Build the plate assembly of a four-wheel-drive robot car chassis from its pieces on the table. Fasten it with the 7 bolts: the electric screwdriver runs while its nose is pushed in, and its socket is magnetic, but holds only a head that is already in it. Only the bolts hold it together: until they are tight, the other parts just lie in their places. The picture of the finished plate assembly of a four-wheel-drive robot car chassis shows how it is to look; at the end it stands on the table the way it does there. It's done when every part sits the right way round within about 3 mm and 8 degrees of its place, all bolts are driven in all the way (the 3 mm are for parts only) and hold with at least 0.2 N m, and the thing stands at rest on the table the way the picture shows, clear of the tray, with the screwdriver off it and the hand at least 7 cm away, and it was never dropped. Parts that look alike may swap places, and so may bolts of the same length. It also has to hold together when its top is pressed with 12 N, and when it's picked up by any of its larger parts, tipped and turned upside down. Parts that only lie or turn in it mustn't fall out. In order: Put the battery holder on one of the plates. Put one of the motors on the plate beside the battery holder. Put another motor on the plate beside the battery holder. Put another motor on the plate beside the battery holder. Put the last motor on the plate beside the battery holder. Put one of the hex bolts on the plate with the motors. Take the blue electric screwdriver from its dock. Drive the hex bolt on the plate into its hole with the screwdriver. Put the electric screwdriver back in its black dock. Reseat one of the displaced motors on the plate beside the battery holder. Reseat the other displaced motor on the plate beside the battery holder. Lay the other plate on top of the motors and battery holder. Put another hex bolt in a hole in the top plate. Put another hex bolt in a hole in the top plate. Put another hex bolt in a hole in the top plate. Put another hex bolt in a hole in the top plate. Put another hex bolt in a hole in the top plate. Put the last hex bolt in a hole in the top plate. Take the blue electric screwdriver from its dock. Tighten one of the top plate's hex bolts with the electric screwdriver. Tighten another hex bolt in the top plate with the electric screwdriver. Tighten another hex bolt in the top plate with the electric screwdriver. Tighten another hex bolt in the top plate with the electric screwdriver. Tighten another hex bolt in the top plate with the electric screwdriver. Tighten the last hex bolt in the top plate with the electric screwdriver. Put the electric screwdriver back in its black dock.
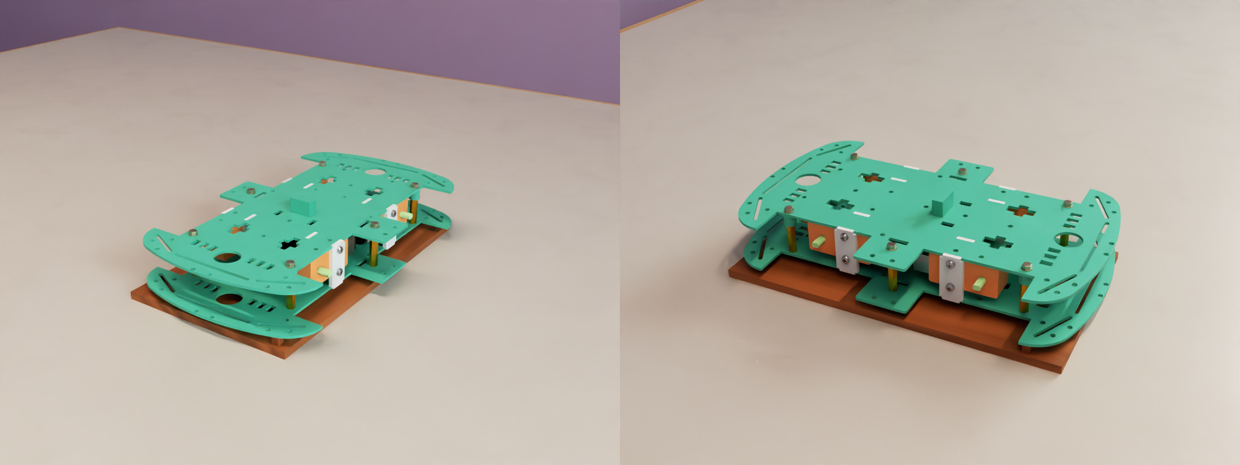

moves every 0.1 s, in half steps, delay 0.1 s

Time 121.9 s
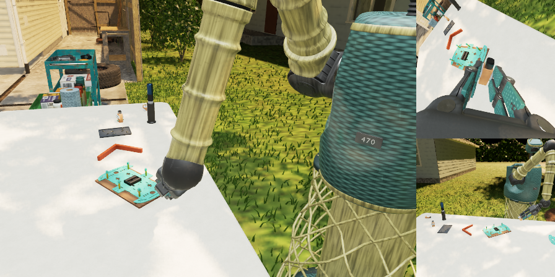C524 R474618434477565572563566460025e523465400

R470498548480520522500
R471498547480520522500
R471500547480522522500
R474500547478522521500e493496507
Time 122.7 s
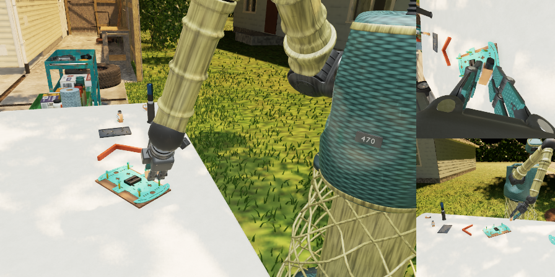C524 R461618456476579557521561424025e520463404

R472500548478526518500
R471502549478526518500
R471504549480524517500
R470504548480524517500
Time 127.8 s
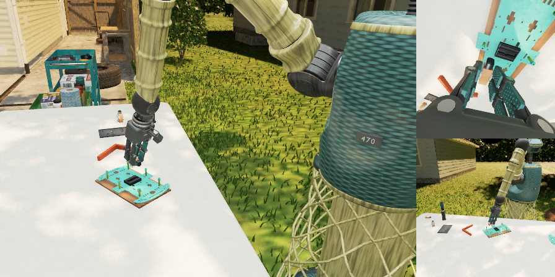C524 R436628497473594522437500422025e485463452

R500516503496500496500
R499522501494500495500
R501524501494500495500
R503522503494500495500
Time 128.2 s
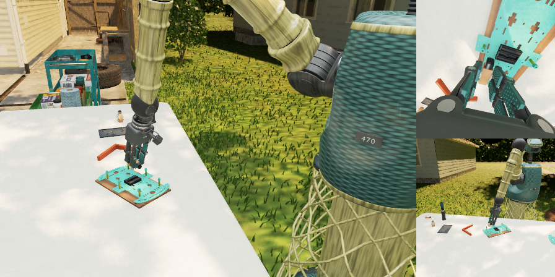C524 R436633497476595518437500422025e481464462

R501516501496500496500
R499512501497500497500
R499506501
R500504500
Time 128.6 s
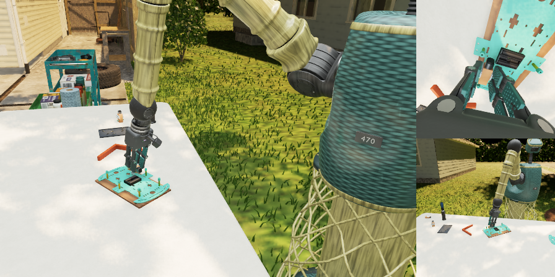C524 R436636498479597516437499422025e478466468

hold
R501500499
hold
R500500497
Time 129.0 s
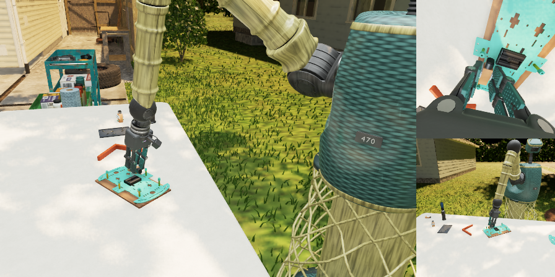C524 R436637498479597516437499422025e478466467

hold
R499502499
hold
R499500501
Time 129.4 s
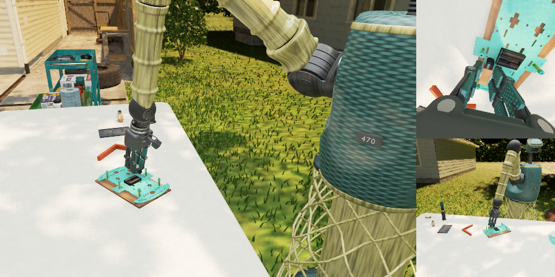C524 R436637498479597516437500422025e478466467

hold
hold
R501500499503500503500
R503500497505500507500
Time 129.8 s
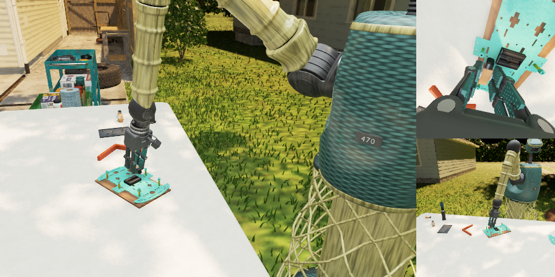C524 R436637498479596516437499422025e478467466

R503500497508500510500e507522409
R504500496508500510500
R504500498
hold
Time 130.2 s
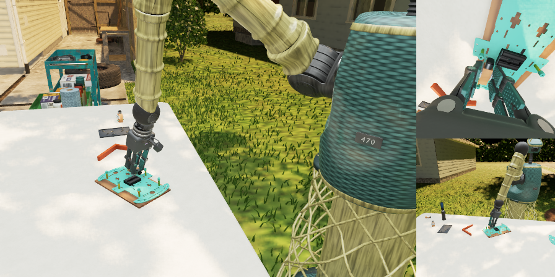C524 R436637497473594521437499422025e479471450

hold
hold
hold
hold
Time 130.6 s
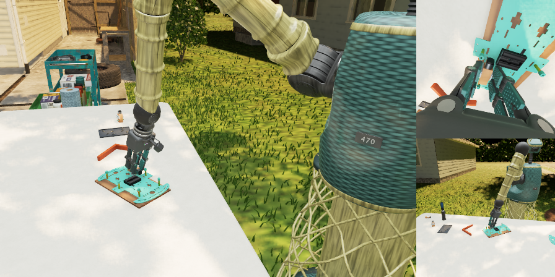C524 R436637498473594520437499422025e479471450

hold
R500500500501500501515
R500500500501500501507
hold
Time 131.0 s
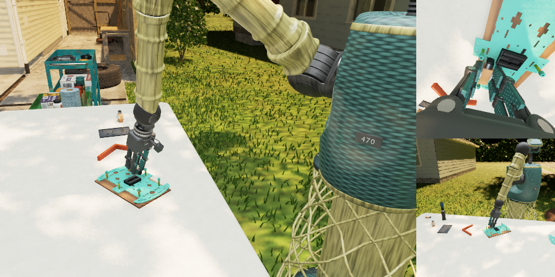C524 R436637498472594521437499422034e479472449

hold
hold
hold
hold
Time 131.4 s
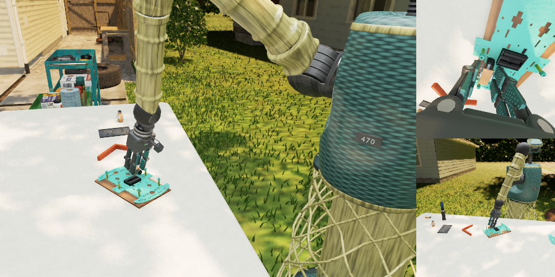C524 R436637498472594521437499422032e479472449

hold
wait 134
R501496499
R503492497
R506482497
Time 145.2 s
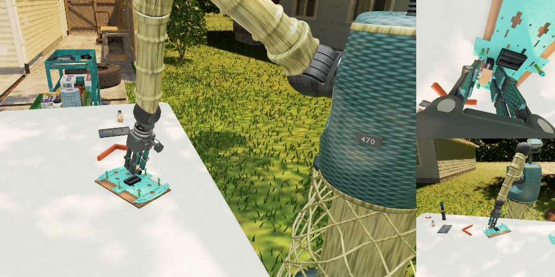C524 R437637497473594521437499422032e479471449

R507466495500500497500
R511452485500500494518
R521446468500498492500
R529452445499494486500
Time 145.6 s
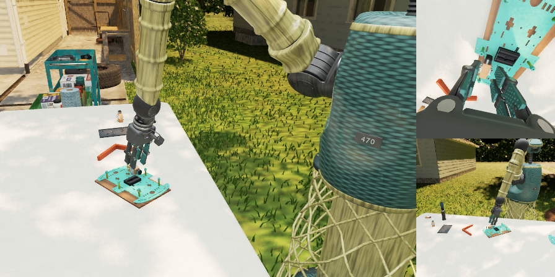C524 R439628494476595520438501422051e486461454

R535464423500492479500
R539478413499490475500e519462569
R541488408497490470500
R541492405497490470500
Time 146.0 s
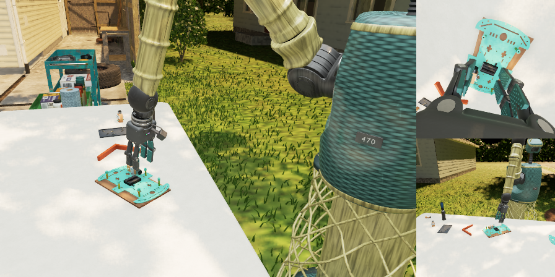C524 R447622476491598519444511418050e491452466

R541494402497490470500
R539494401494490471500
R539494403494490471500
R541494408494490471500
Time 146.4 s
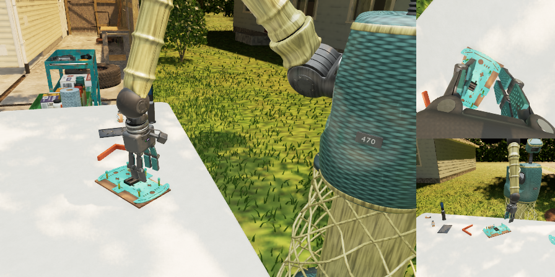C524 R455621456510598517454519413050e488454474

R545490403493490469500e468530533
R546490399492490471500
R548496403492490471500e460544517
R545500403492490471500
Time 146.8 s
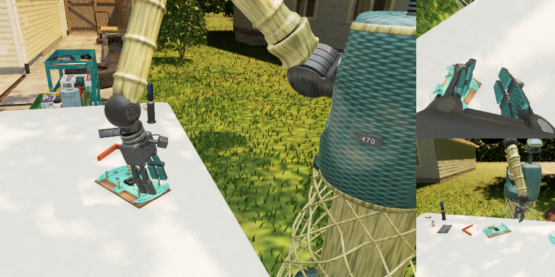C524 R465619435529595514466524409050e482460477

R542502406492492471500
R542502406489492471500
R542500403489492471500e453562492
R544500402489492471500
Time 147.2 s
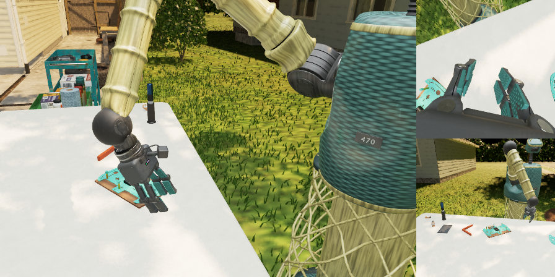C524 R474619415547588511477524406050e473471475

R545502400489492471500
R545504400489494471500
R544506405486494471500e463574469
R543508409486494471500
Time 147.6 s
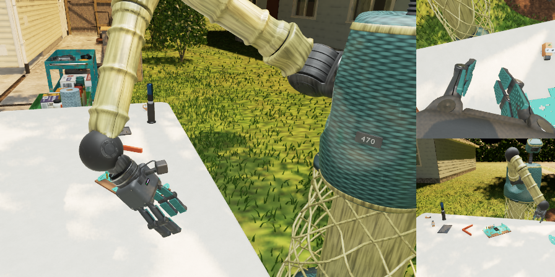C524 R483619394564577508488521403050e466484466

R541510410486494471500
R542512406487494472500e472578453
R545516403487496472500
R546518402485498472500
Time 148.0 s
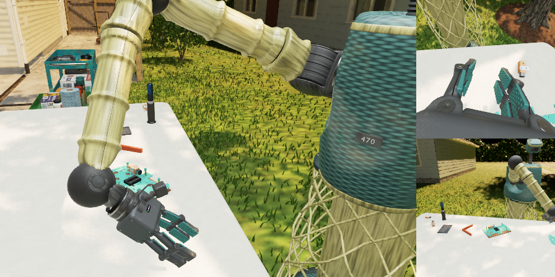C524 R492621374577563506497514401050e461500455

R545518400485498472500
R541520402486498474500
R540528406486498474500
R536536419488498478500e499592445
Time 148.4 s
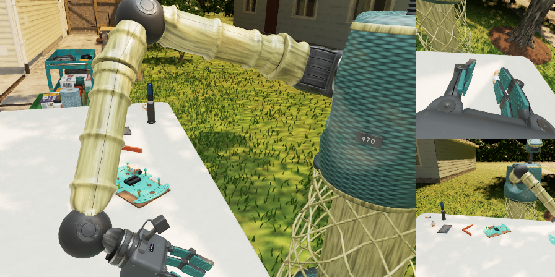C524 R500624356587550504501505400050e460512444

R527540444491500483500
R517536467494502489500
R508528485
R503520497
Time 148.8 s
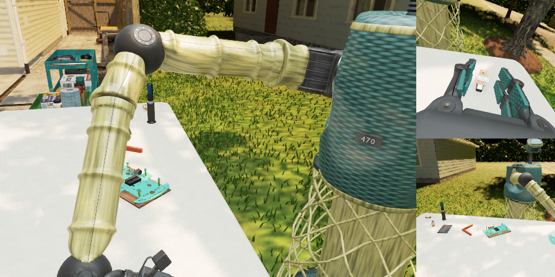C524 R504632345591540502503500400050e460529434

R500510500
hold
hold
hold
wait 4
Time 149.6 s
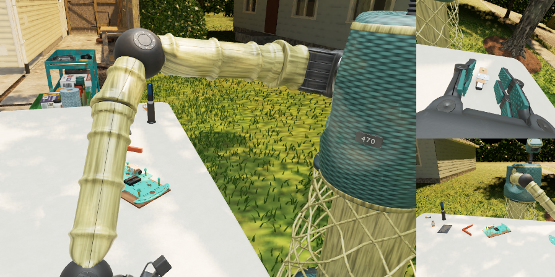C524 R504634345591540501502499400050e460530434

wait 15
R506502500
R510508501
R516514501
R521518500
R527522500499502499500
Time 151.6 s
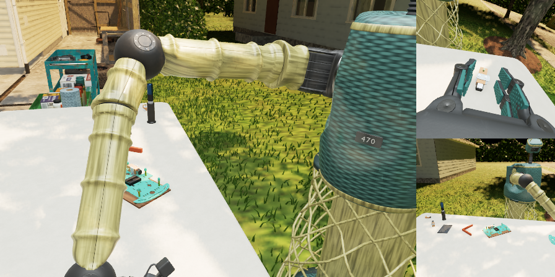C524 R507636345591540501502499400050e461531433

R526522502
R518518501500502500500
R514512499500502500500
R510506501
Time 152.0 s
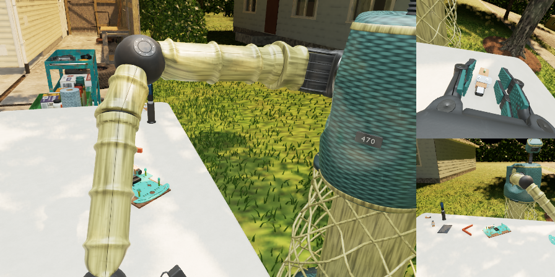C524 R511640345592540500501499400050e461534432

R504504501
hold
hold
hold
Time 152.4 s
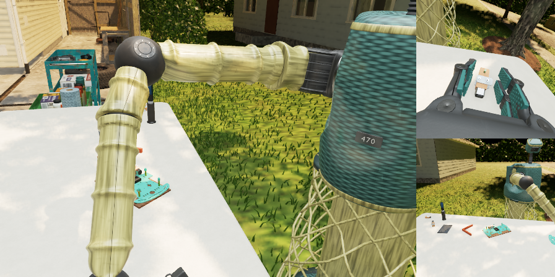C524 R512641346592540500500499400050e461534432

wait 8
R500498500
R499496499500500500464
R499496499
hold
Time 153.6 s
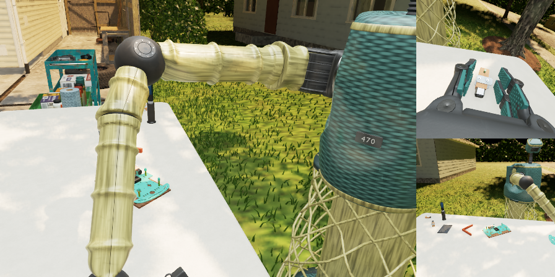C524 R512640345592540500500499400033e461534432

hold
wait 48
R501494499
R501488499
R501472499
